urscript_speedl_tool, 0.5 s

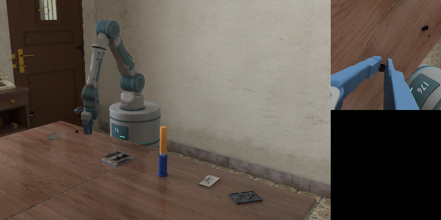R -437 682 1969, -12 97 23, 27 -19 95, 13. Base. Camera 1505, 0 27 96, 100 -1 0

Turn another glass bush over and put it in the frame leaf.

speedl(in_tool([-0.100, -0.067, -0.070, 0.17, 0.58, -0.32]), a=5)
rq_move(237)
set_base([0.000, 0.000, 0.000])
